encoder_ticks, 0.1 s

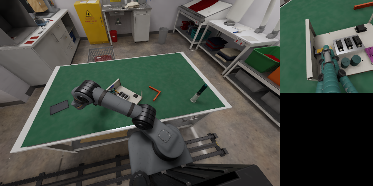R joints -35 -25 62 85 -85 87 91, 574 276 95, 59 -62 -51, -45 -78 43, 5. Torso joints 701. Base. Camera 12 152 766, 58 -13 -80, -22 -98 0
1646,1763,2755,3011,1082,3034,3089,5,701,0,0,2048

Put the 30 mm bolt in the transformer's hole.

1637,1765,2774,3000,1066,3053,3095,0,701,0,0,2048
